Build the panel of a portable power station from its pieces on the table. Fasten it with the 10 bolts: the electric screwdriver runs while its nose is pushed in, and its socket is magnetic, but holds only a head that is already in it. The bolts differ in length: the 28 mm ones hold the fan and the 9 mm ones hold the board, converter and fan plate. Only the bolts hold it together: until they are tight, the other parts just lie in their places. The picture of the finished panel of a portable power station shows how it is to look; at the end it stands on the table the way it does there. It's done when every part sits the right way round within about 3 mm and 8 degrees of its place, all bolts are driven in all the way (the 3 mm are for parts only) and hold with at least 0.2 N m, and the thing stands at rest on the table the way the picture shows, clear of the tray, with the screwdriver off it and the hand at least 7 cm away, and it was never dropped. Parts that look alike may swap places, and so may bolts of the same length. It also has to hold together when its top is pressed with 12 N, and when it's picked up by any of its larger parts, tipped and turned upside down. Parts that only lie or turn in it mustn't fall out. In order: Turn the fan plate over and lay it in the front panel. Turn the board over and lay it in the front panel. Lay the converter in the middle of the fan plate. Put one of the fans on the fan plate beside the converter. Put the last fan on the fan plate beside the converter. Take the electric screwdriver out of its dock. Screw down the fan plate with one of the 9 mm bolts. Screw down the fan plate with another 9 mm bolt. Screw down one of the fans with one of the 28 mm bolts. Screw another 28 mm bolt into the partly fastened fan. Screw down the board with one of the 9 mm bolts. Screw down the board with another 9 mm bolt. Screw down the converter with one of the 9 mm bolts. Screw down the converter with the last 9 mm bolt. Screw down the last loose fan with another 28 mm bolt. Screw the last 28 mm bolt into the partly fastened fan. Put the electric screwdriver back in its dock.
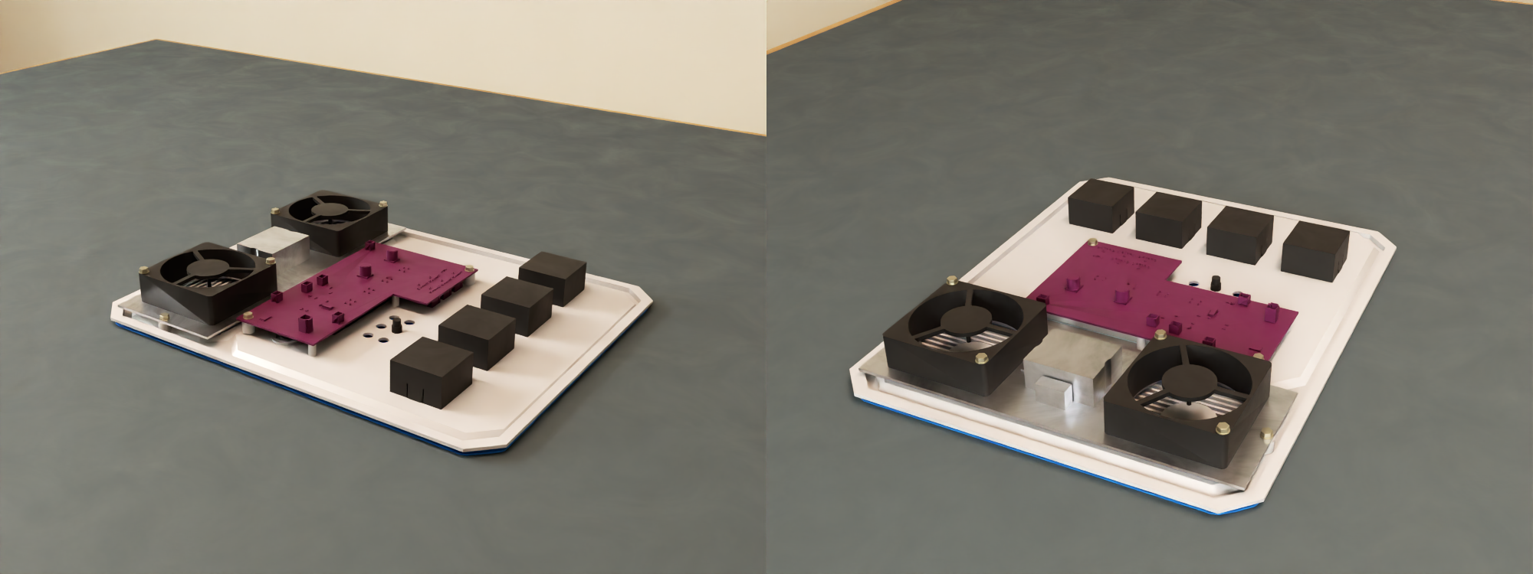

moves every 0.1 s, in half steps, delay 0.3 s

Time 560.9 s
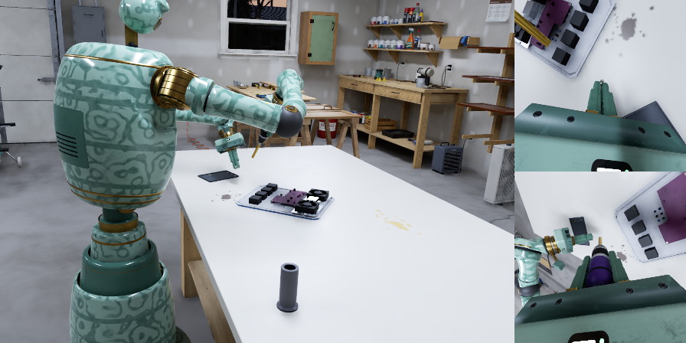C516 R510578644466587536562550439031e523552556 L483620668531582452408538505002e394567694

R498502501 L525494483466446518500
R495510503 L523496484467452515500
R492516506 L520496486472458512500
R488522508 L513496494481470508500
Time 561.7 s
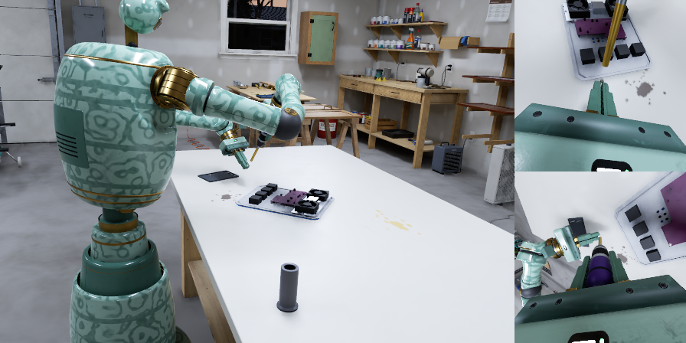C516 R508582646466587536561550439031e522554557 L493618662552568448428502431002e393570692

R497498499
hold
hold
hold
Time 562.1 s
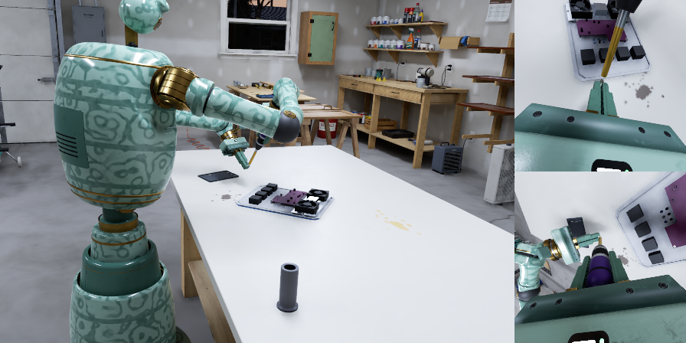C516 R507586647466587536562550439031e522557558 L493618661553567448430499429002e393571692

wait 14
R498500501
R497502502
R495504503
R495506503
R495506503
R495506503
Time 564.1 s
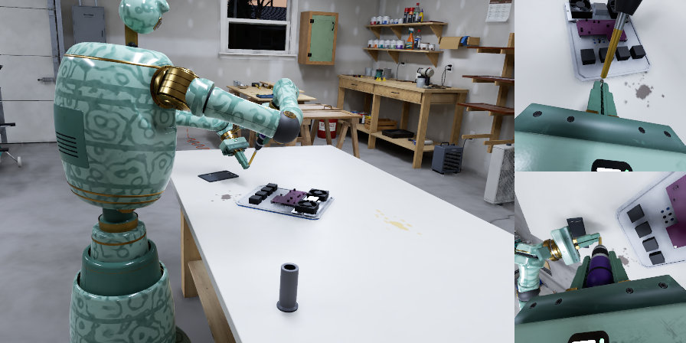C516 R507586648466587536561550439031e522557559 L493618661553567448430500429002e393571692

R494508502
R494510502
R494510502 L501492497
R495510503
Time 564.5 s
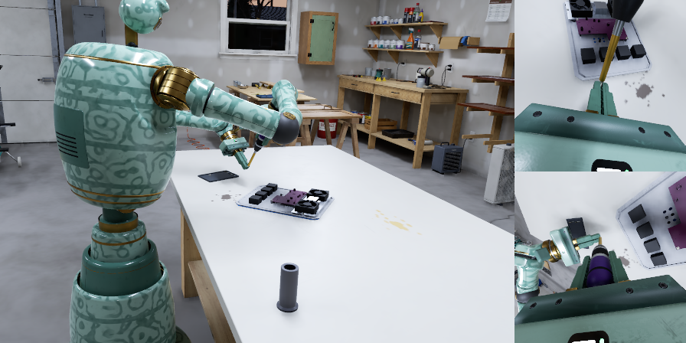C516 R506588649466587536562550439031e521558559 L493618662552568448430500429002e393571692

R495508503
hold
hold
R499504498
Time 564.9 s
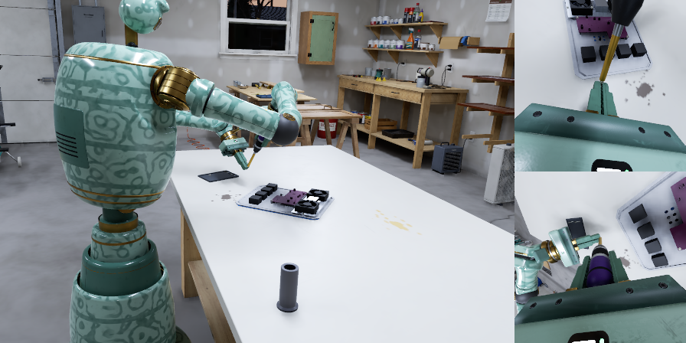C516 R505589649465587536562550439031e521559560 L493619662552568448430500429002e393570693

R499500498
R499498498
R499498498
R499500498
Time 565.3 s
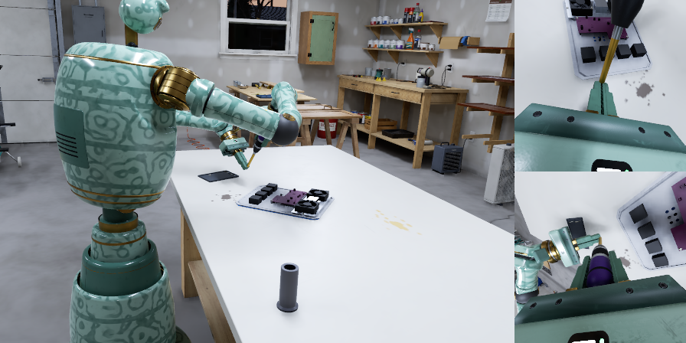C516 R505589649465586536561550439031e521559560 L493619662552568448430500429001e393570692

R499500498
hold
hold
hold
hold
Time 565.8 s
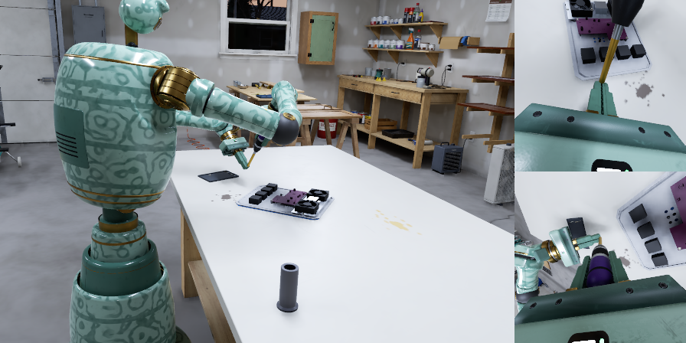C516 R505588649465587536561550439031e521558559 L493618662552568448430500429001e393570692

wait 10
L501498497499500498514
L501498497499500498512
hold
hold
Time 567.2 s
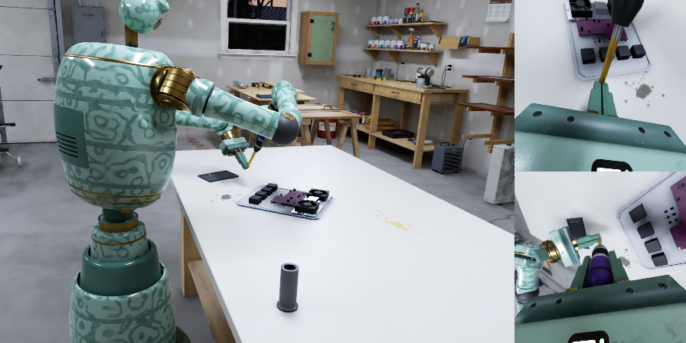C516 R506588649466587536561550439031e521558559 L493618662552568448430500429001e393570692

hold
hold
hold
hold
hold
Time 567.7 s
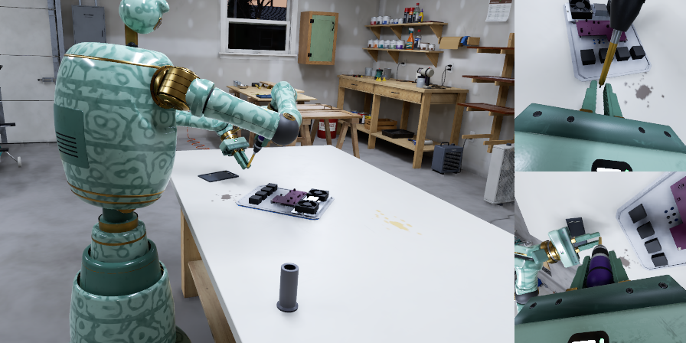C516 R505589649466587536562550439031e521558560 L493618661553567448430500429013e393571692

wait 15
R501496497 L498496501
R502492496 L497494502
R505486494 L492492506
R510484490501500497500 L488488508
R528484481495500493500 L485486513503502501500
R547486473492500488500 L478484517505502504503
